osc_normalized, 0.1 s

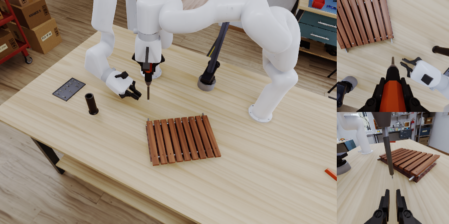R 327 -275 84, 2 95 -32, 99 -6 -11, 13. L 329 -204 285, 0 0 -100, 40 -91 -1, 31. Camera 958 134 887, -59 -21 -78, -42 90 8

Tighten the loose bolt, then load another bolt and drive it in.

[-0.017, -0.111, 0.004, -0.075, 0.220, -0.099, 0.64, 0.029, 0.074, 0.004, -0.002, -0.001, 0.012, 1.00]
